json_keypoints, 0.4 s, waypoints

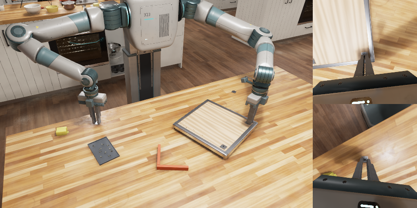R 316 -434 18, 0 0 -100, 58 82 0, 15. L 676 254 51, 0 -2 -100, -37 93 -2, 4. Camera 1320 -554 820, -74 34 -58, 42 91 0
{"right": {"points": [315.8, -433.4, 138.3, 306.1, -448.3, 18.3, 326.4, -419.6, 18.2]}, "left": {"points": [675.6, 256.4, 170.8, 671.8, 265.0, 50.5, 680.5, 243.0, 51.0]}}

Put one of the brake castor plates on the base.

{"right": {"points": [315.9, -433.4, 137.4, 310.4, -442.0, 17.4, 322.1, -425.6, 17.4]}, "left": {"points": [675.2, 255.7, 167.8, 672.2, 262.8, 47.7, 679.5, 244.2, 48.0]}}
